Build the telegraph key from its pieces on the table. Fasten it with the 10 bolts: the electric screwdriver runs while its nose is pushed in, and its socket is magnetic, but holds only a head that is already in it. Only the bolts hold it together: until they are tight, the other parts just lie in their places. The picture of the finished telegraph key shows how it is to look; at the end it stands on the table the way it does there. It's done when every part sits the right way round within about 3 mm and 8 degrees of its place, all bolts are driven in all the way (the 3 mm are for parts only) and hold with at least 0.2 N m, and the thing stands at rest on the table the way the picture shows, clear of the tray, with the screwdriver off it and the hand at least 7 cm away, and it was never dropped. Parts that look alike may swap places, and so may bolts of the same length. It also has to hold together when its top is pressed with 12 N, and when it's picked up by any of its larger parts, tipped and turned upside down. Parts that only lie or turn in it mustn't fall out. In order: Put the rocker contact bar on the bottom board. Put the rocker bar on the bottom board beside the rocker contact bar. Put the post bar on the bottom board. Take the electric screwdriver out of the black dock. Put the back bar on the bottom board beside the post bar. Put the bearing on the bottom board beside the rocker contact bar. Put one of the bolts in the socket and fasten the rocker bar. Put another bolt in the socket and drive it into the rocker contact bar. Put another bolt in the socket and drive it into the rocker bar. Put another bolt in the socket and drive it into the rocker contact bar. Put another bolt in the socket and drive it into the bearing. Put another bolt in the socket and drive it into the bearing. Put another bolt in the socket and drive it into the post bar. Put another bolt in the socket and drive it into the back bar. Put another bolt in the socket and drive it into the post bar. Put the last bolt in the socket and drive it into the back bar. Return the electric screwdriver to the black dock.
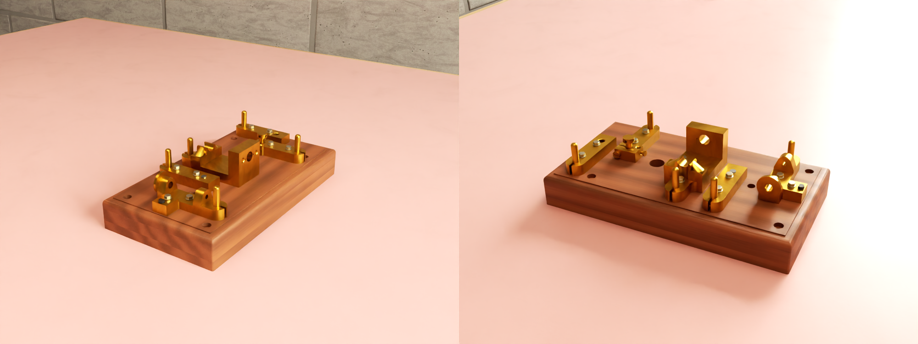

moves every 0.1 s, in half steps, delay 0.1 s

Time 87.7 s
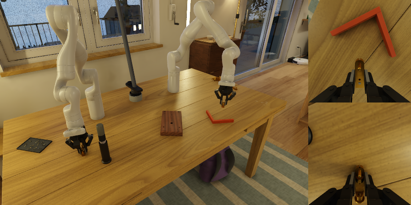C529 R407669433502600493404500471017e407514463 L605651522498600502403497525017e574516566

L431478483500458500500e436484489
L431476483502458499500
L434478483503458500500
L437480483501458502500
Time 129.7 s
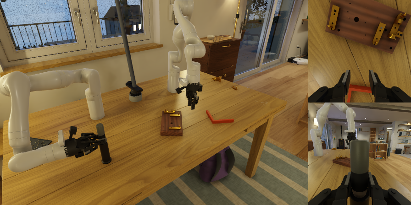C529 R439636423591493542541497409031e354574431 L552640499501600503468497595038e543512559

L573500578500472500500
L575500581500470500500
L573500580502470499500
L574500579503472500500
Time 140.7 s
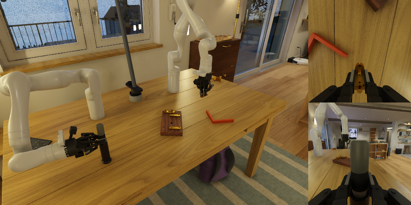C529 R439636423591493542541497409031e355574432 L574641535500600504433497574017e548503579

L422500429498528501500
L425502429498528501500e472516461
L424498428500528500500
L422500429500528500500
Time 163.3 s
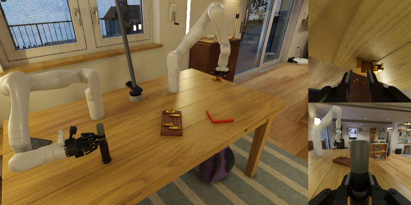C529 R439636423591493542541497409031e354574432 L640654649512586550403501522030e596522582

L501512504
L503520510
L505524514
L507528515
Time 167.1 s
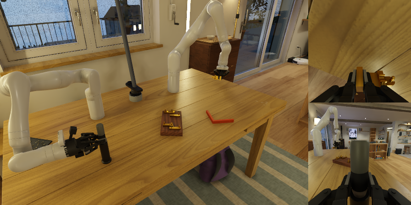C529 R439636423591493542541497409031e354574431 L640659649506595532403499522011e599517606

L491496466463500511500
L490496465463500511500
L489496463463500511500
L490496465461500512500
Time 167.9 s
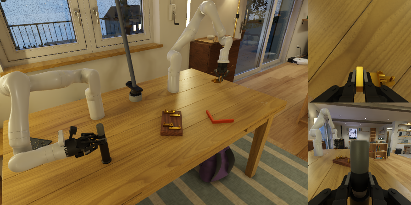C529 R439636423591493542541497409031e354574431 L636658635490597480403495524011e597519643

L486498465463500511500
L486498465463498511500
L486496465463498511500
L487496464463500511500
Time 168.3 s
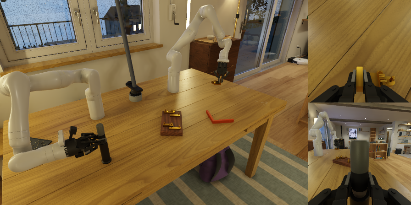C529 R439636423591493542541497409031e354574431 L634658627483588455403494525011e599527656

L487496464461500512500
L490498467463500511500e525566552
L491498469465500510500
L491500469467500510500
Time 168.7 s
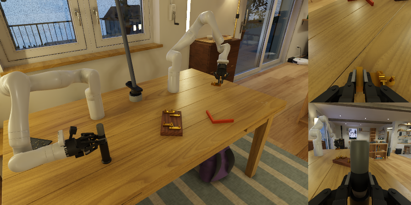C529 R439636423591493542541497409031e354574431 L632657620477571433404494527011e603539668

L492506476472500509500
L494510482479500506500
L496516488488500504500
L498522494
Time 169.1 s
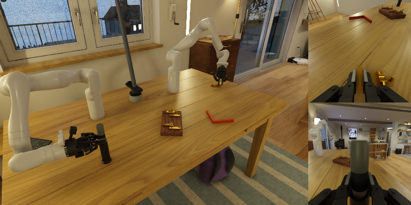C529 R439636423591493542541497409031e354574431 L630659615473554420404494528011e607552676

L500522497498500501500
L499518498
L500512500
L501508502501500502500
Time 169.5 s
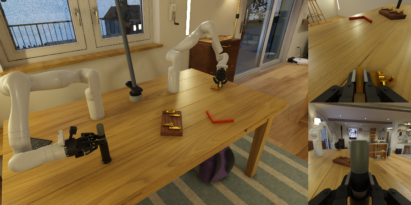C529 R439636423591493542541497409031e354574431 L630663614472552419404494528011e609557678

L501504502
L500502500
hold
hold
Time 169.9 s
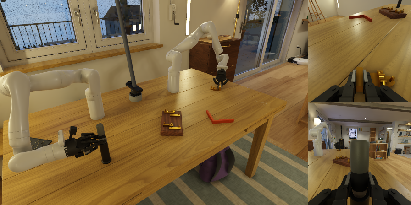C529 R439636423591493542541497409031e354574432 L630664614472552419404493528011e609558678

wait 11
L500502500500500500519
hold
hold
L500500500
hold
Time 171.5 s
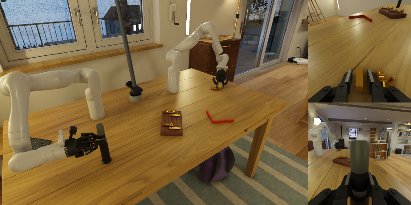C529 R439636423591493542541497409031e354574432 L630665614472552419404493528031e610558678

L500498500
L500496500
L498486501
L497476500
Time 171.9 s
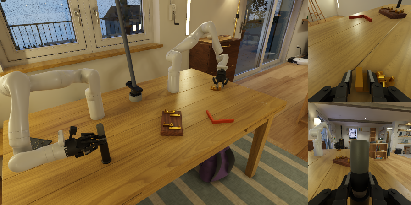C529 R439636423591493542541497409031e354574432 L630664614472552419404493528031e609558678

L500466500502498499500
L503460500502496499500
L504462502506490498500
L503472500513480497526
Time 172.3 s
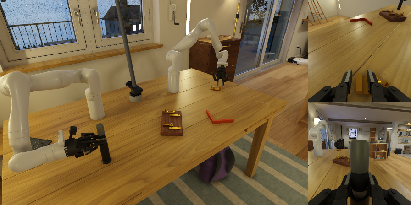C529 R439636423591493542541497409031e354574432 L630657614475553419404493526031e606552677

L502484499519472498500
L502494499523464497500
L502500499526460498500
L503502500527460499500
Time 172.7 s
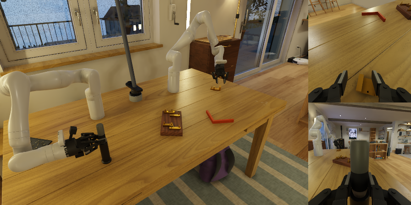C529 R439636423591493541541497409031e354574432 L630654613493565424400493503058e597537673

L501502502527460502500
L501502502528458504500
L500502500529458505500
L497502500528460506500
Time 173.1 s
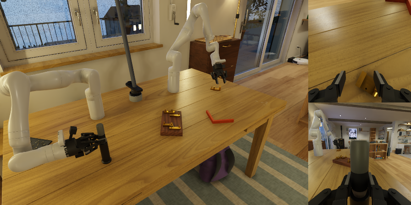C529 R439636423591493541541497409031e354574432 L630655613512579440404493472057e588523665

L498500501526460510500
L498500504524460512500
L500500503523462513500e495462402
L498502501521466514500e505468389
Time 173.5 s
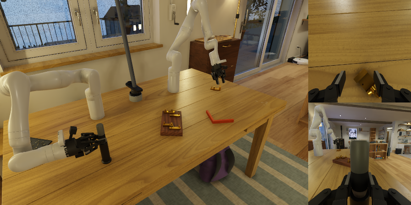C529 R439636423591493541541497409031e354574432 L630655613521589460418494443057e583513650

L499502498520470512500e507476388
L499502498516472511500e506484399
L499502498511476511500
L500502500513478513500e507496408
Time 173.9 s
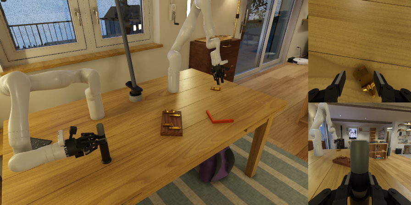C529 R439636423591493541541497409031e354574432 L630655612520595476433495426057e584508629

L500502500513478513500e508502403
L499502498511476511500e508506405
L499502498510476513500
L499504498509478515500e512518407
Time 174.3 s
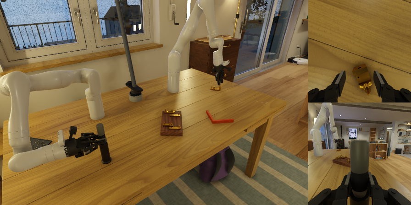C529 R439636423591493541541497409031e354574432 L630655612514598486448495415057e585508610

L498506501511474517500e516528397
L499506498512472519500e519536394
L499504498509474518500
L497504500508476517500
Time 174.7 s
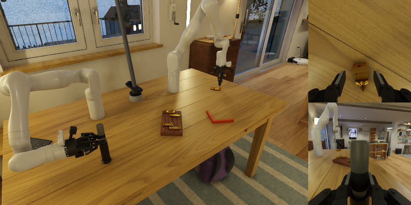C529 R439636423591493541541497409031e354574432 L630656611504600495466496406057e587512590

L498502501506482511500
L499502498503492508500
L500502500501498504500
hold
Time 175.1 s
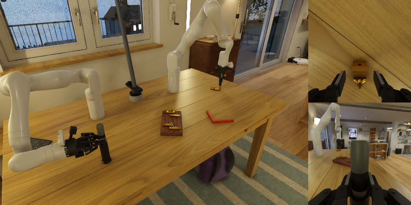C529 R439636423591493542541497409031e354574432 L630656611497600498477497403057e590517582

L500500500
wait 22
L500504500
L501512502500498500500
L498522501
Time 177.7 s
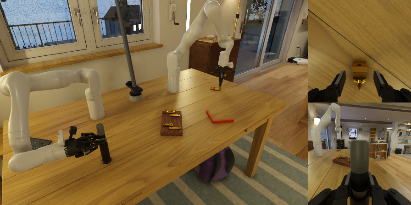C529 R439636423591493542541497409031e354574432 L630657611497600498477497403056e590517582

L498530501
L499530498
L500526500
L502516499
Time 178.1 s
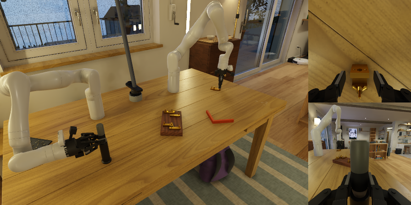C529 R439636423591493542541497409031e354574432 L630663611497600498477497403057e595520582

hold
L500502500
L500500500500500500469
L500500500
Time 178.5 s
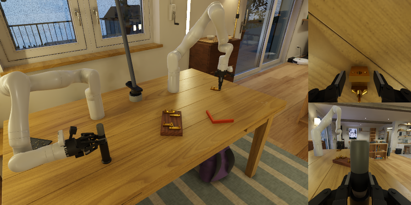C529 R439636423591493542541497409031e354574432 L630664611497600498478497403057e596521582

hold
hold
hold
hold
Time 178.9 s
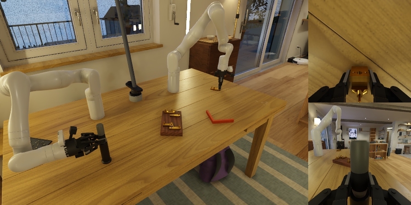C529 R439636423591493542541497409031e354574432 L630664611497600498478497403035e596521582

hold
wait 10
L500498500
L500492500
L500480500
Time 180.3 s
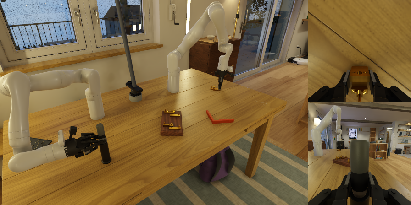C529 R439636423591493542541497409031e354574432 L630664611497600498477497403035e596521582

L499466498500502500500
L493454488500508500500
L482452476500516500500
L469458463500526500500
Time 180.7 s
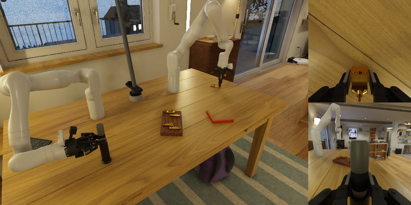C529 R439636423591493542541497409031e354574432 L629657610497600497473497404035e591517582

L455466449501534502500
L443474436501542502500e425468488
L439478431500548500500
L444480427500550500500
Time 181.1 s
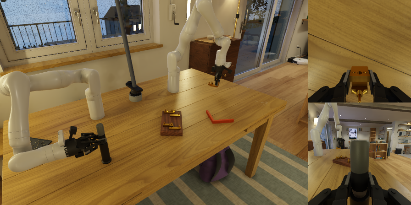C529 R439636423591493541541497409031e354574432 L618650598497600499448497415035e576510581

L454478422500550500500
L458482413501550502500
L462482408501550502500
L459482405501552502500
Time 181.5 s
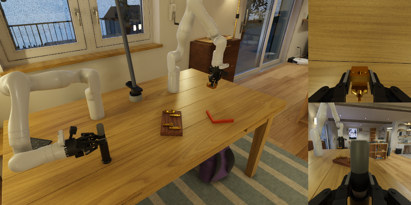C529 R439636423591493542541497409031e354574432 L607646581497600500420497440035e562505581

L455482406498550501500e454494490
L444484409498550501500
L436482411500550500500
L426484411500550500500
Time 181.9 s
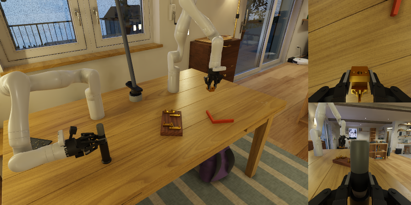C529 R439636423591493542541497409031e354574432 L596643562497600501404497474035e552503579

L421488415500550500500
L416492424498550501500
L411494435498550501500
L408494447500550500500
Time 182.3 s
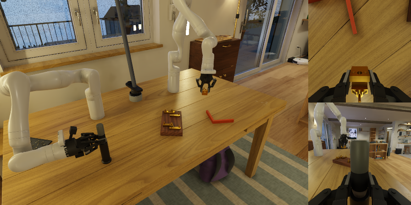C529 R439636423591493542541497409031e354574432 L579641545497600503401497511035e543502580

L410494456500550500500
L411496463500550503500
L413496463500552503500e473500498
L420498456500552500500
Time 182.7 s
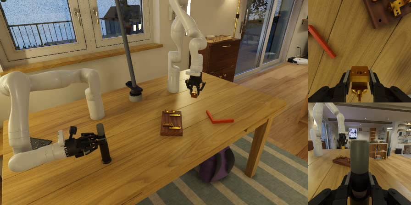C529 R439636423591493542541497409031e354574432 L559640537498600503412497547035e538501581

L426500451500550500500
L429498444500550500500
L429496438500550500500
L430498433500550500500
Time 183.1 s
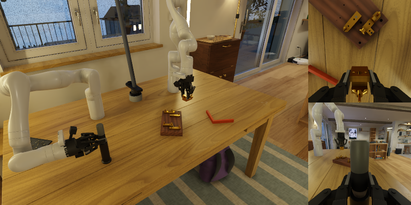C529 R439636423591493542541497409031e354574432 L545640528500600503433497574035e533503578

L432500429500550500500
L434498425500550500500
L436498428501550502500
L438500434498548501500e481526456
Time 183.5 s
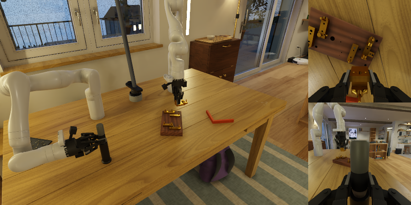C529 R439636423591493542541497409031e354574432 L529640511501600504469497595035e529507569

L443506440498542501500
L454514454500532500500
L470522468500522500500
L483530485500512500500
